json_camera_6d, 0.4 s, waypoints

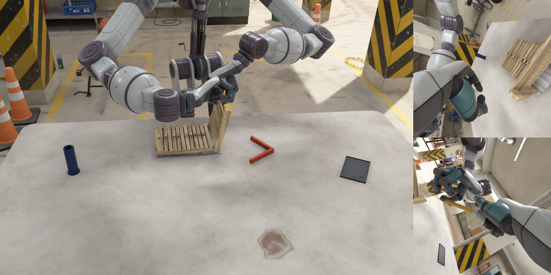R 98 -115 1339, 86 39 32, 33 -91 24, 0, tips 86 117 98, 31 58 100, 6 49 87. L 48 -122 1497, -4 100 4, 100 4 -1, 2, tips 24 -42 133, 27 -74 135, 9 -54 93. Base. Camera 966, 0 -84 -54
{"right": {"position": [0.098, -0.115, 1.339], "rotation": [-0.392, 0.104, 0.914, 0.325, -0.914, 0.243], "gripper": 0.000, "thumb": [0.086, 0.117, 0.098], "index": [0.031, 0.058, 0.100], "middle": [0.006, 0.049, 0.087]}, "left": {"position": [0.048, -0.122, 1.497], "rotation": [0.015, -0.041, 0.999, 0.999, 0.038, -0.014], "gripper": 0.002, "thumb": [0.024, -0.042, 0.133], "index": [0.027, -0.074, 0.135], "middle": [0.009, -0.054, 0.093]}, "base": [0.000, 0.000, 0.000]}

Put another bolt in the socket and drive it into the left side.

{"right": {"position": [0.097, -0.116, 1.334], "rotation": [-0.395, 0.102, 0.913, 0.329, -0.912, 0.244], "gripper": 0.000, "thumb": [0.083, 0.118, 0.098], "index": [0.031, 0.058, 0.096], "middle": [0.007, 0.051, 0.081]}, "left": {"position": [0.049, -0.127, 1.498], "rotation": [0.015, -0.041, 0.999, 0.999, 0.038, -0.014], "gripper": 0.001, "thumb": [0.024, -0.042, 0.133], "index": [0.027, -0.074, 0.135], "middle": [0.009, -0.054, 0.093]}, "base": [0.000, 0.000, 0.000]}
